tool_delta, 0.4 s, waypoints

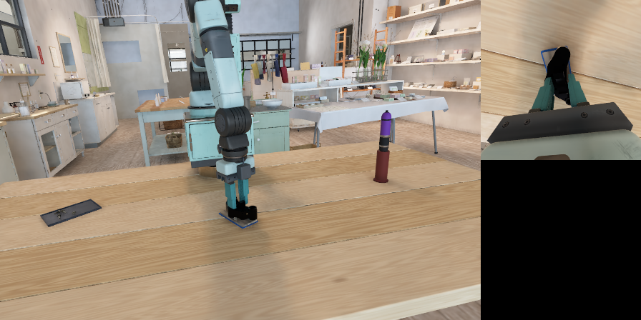R -26 342 730, 0 100 1, 80 0 60, 30. Camera 392, -2 29 96, 100 6 0

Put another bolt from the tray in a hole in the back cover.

R500500489
